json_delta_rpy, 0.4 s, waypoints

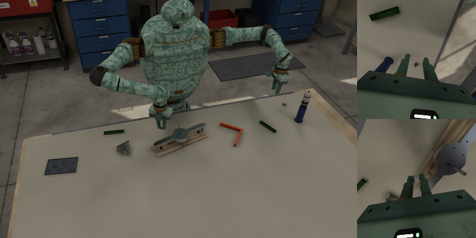R 440 -170 101, 0 0 -100, 54 84 1, 19. L 367 514 152, 0 0 -100, -100 4 0, 34. Base. Camera 1555 -384 1159, -72 20 -66, 26 96 0

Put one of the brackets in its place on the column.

{"right": {"position": {"x": 4.4, "y": 50.6, "z": 3.2}, "rotation": {"roll": -0.2, "pitch": 0.1, "yaw": 32.6}, "grip": 0.00}, "left": {"position": {"x": -15.5, "y": 79.6, "z": -64.1}, "rotation": {"roll": 0.0, "pitch": -0.2, "yaw": 29.2}}, "base": {"forward": 0.0, "left": 0.2, "turn_left": 0.0}}
